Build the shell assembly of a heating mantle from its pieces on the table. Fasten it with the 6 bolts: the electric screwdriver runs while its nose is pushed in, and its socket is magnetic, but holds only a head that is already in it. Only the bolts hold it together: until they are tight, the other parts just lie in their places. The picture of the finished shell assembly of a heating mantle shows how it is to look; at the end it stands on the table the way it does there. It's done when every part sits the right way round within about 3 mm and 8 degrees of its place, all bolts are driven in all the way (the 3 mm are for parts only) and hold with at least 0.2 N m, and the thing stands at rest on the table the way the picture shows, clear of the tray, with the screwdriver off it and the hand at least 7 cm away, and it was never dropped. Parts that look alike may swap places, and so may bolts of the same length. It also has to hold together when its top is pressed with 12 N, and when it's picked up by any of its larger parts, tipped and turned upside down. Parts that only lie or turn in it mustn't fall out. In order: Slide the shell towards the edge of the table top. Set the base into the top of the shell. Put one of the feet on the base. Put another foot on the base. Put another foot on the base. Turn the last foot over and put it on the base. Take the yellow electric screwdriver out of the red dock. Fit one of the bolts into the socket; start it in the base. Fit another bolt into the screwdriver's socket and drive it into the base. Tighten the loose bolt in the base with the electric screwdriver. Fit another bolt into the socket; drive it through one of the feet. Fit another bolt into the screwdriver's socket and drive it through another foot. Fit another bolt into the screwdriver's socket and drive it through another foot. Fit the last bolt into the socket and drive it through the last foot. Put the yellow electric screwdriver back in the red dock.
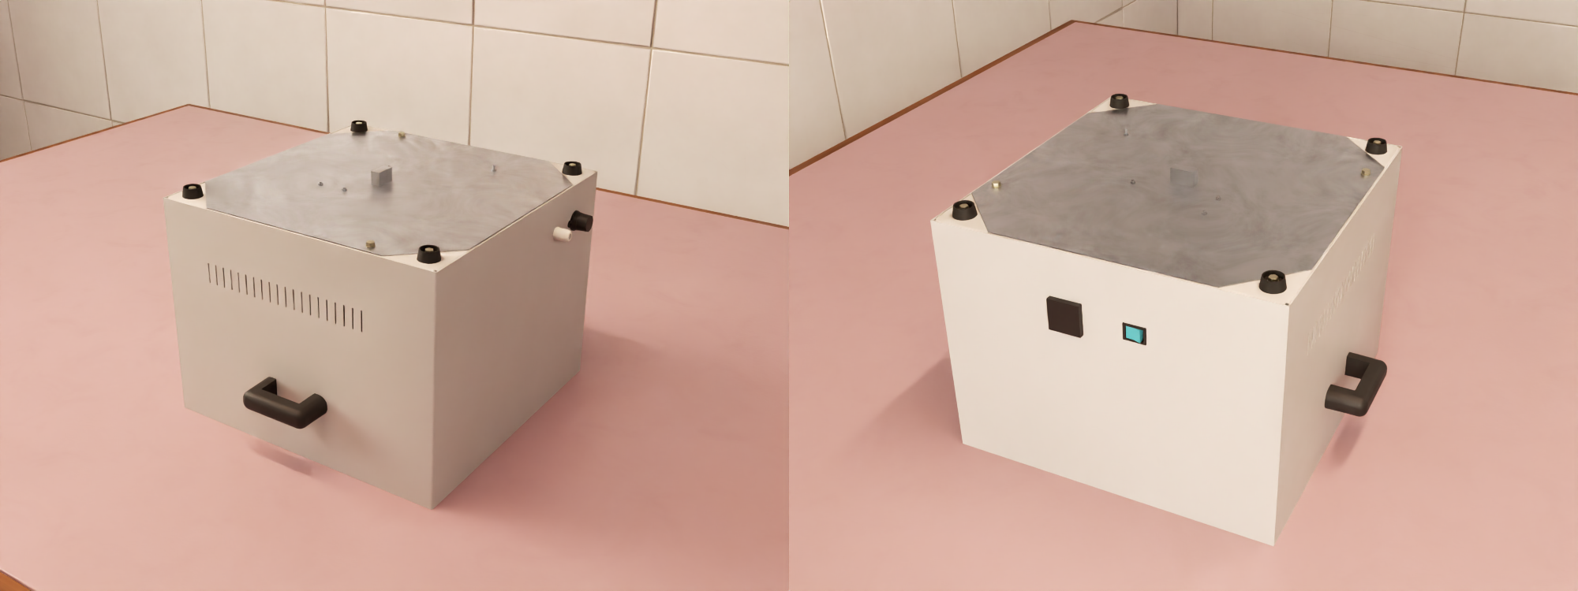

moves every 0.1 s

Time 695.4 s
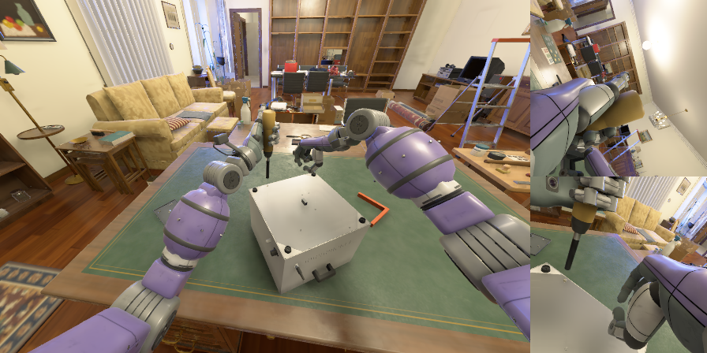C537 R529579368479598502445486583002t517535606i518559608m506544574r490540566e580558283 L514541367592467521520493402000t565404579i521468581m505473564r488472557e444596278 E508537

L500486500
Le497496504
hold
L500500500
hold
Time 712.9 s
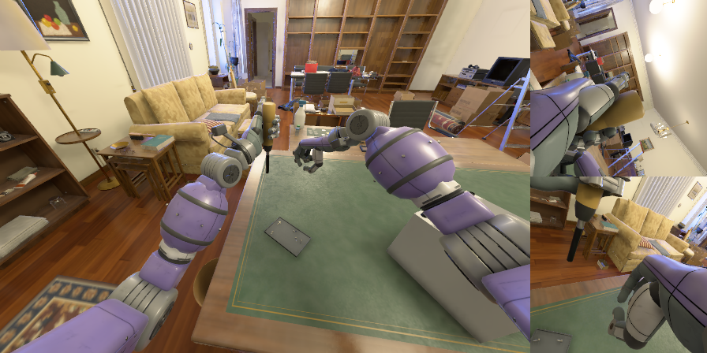C537 R529579368479598502445486583002t517535606i518559608m506544574r490540566e580559283 L514537367592467521520493402000t565404579i521468581m505473564r488472557e443594280 E508537

hold
hold
hold
hold
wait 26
E493508
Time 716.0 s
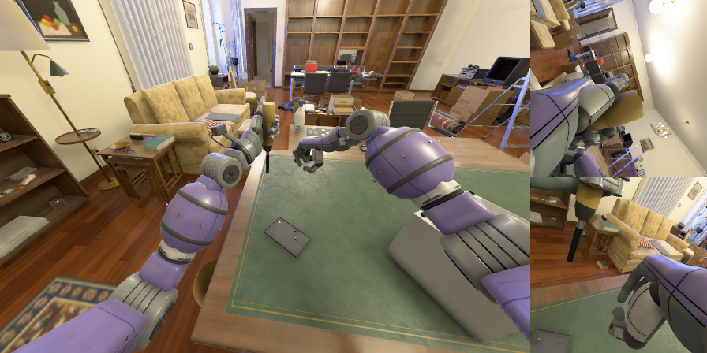C537 R529579368479598502445486583002t517535606i518559608m506544574r490540566e580559283 L514537367592467521520493402000t565404579i521468581m505473564r488472557e443594280 E508537

E474527
E453548
E446556
E458543
hold
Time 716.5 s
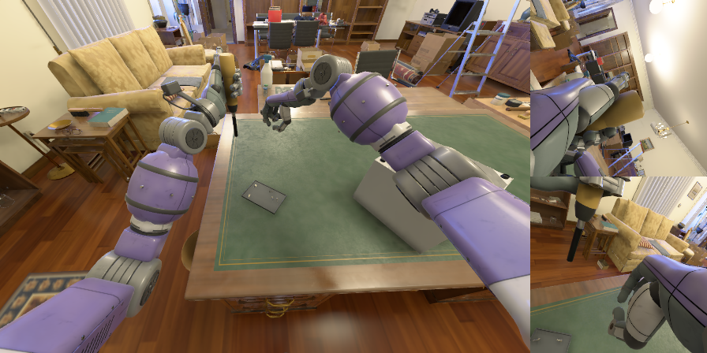C548 R502575374479598498430486570002t517535606i518559608m506544574r490540566e568555300 L487533369586467538538493408000t565404579i521468581m505473564r488472557e434590270 E497549

hold
hold
hold
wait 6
R500500499t500498500i500502500 L500505501498500500500
R501501497500500499500 L499516506493501498500e497500499
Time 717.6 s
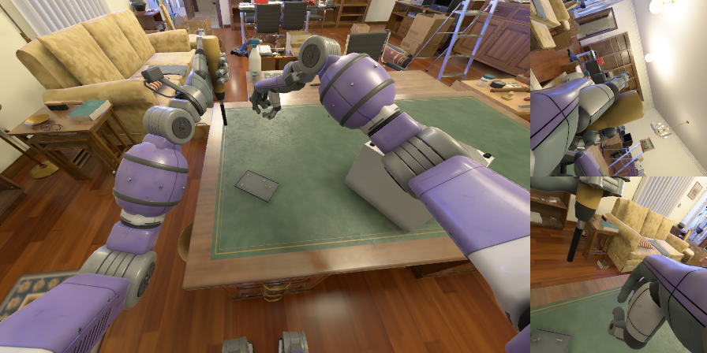C550 R497575374479598498428486568002t517535606i518560608m506544574r490540566e566554303 L482534369585468541541492409000t565404579i521468581m505473564r488472557e433590269 E495550

R502508495500500498500 L499527512488501496500e495499499
R503521493500500497500 L498534515485501495500
R503531492501500496500 L497538517483501494500
R503537491501500495500 L498541517482501494500
R502536491501501496500 L498540517482501494500
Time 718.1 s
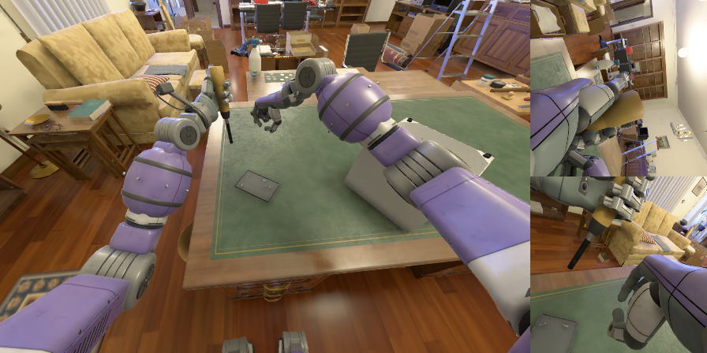C550 R498586371485599499427490568004t517533606i518561608m506544574r490540566e568560300 L481552377583471548537465414000t565404579i521468581m505473564r488472557e433590268 E495550

R502537492500501496500 L497539517482501494500e500496505
R502537492500500496500 L498538516483502494500
R503536492500500496500 L499538517483502495500e492490510
R503536492501500496500 L498539518482501495500
R503535492501500496500 L497538517482501495500e499488513
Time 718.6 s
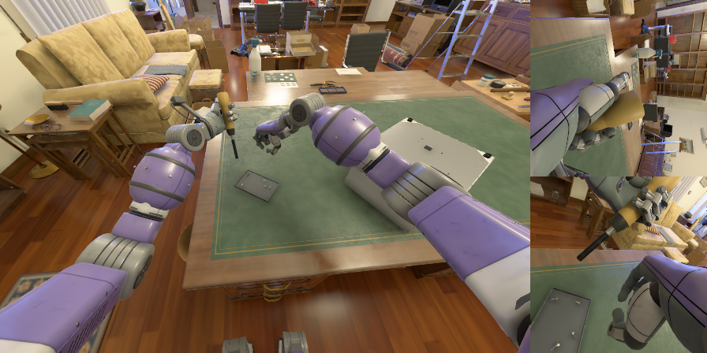C550 R500606366492600499427495568004t517533606i518561608m506544574r490540566e569568295 L480573387581477554529436429000t565404579i521468581m505473564r488472557e432586273 E495550

R503535492500500496500 L497538517482501494500
R503537492500501496500 L496538518482501494500
R502536493500501496500 L498539518482501495500
R502532494501500497500 L497537517483501495500
R502528495 L497535516484501495500
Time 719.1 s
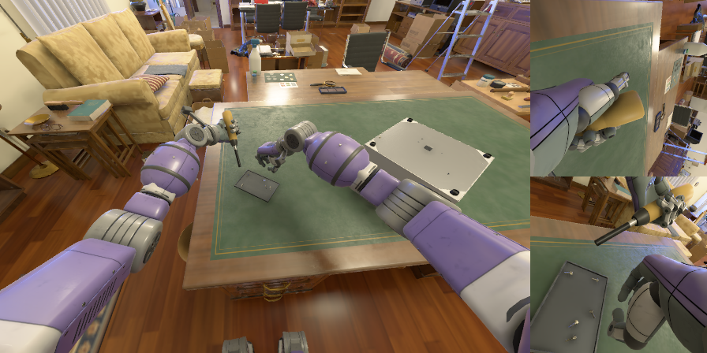C550 R501624363499600499427500569004t517533606i518561608m506544574r490540566e568574291 L478593396581485557519414452000t565404579i521468581m505473564r488472557e437578282 E495550

R501523497 L497530514486501496500
R500515499 L498520509490500498500
R500507500
hold
L500500501499500501500
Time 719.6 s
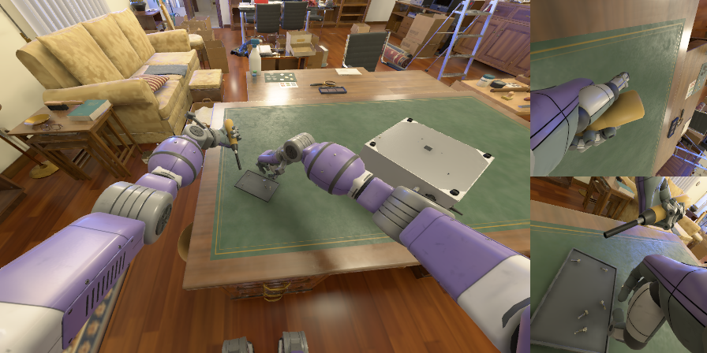C550 R502631362499600500427499569004t517533606i518561608m506544574r490540566e567577290 L477602400580489558514408464000t565404579i521468581m505473564r488472557e443570289 E495550

L501500501
hold
hold
hold
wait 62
R498503498
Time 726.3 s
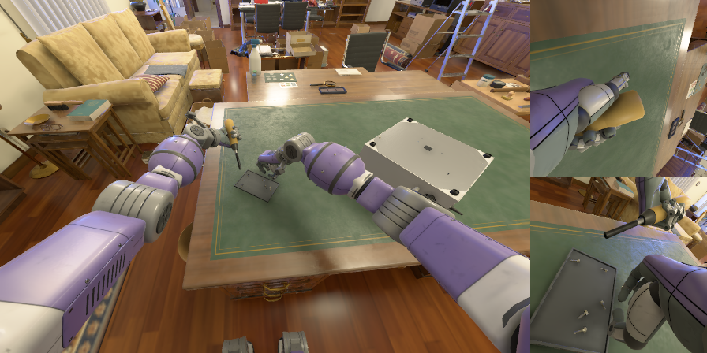C550 R502631362499600500427499569004t517533606i518561608m506544574r490540566e567577290 L478603400580490558514408464000t565404579i521468581m505473564r488472557e443569290 E495550

R495506496500500499500
R494508495
R494508495
R496509496
R497508498
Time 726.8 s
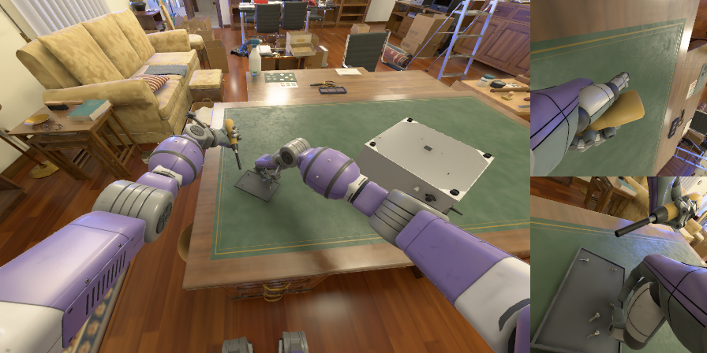C550 R499635360500600500427500569004t517533606i518561608m506544574r490540566e565578289 L478603400580490558514408464000t565404579i521468581m505473564r488472557e443569290 E495550

R499505499
hold
hold
R500500500
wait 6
R500501500
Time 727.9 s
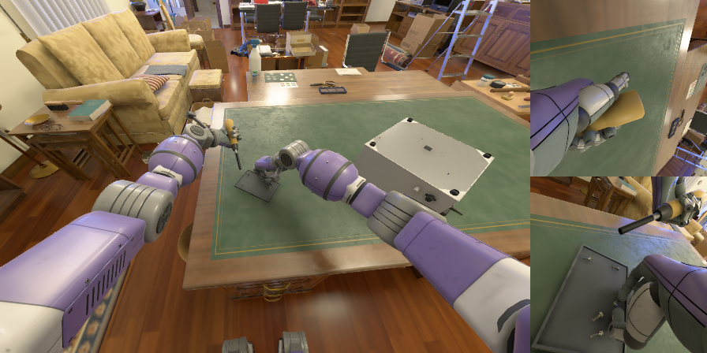C550 R499637360500600500427500569004t517533606i518561608m506544574r490540566e565579288 L478603400580490558514408464000t565404579i521468581m505473564r488472557e443569290 E495550

hold
R500501499
R500501499
R500501500
R500501500
R500502500
hold
Ri499500501
Ri499501501
hold
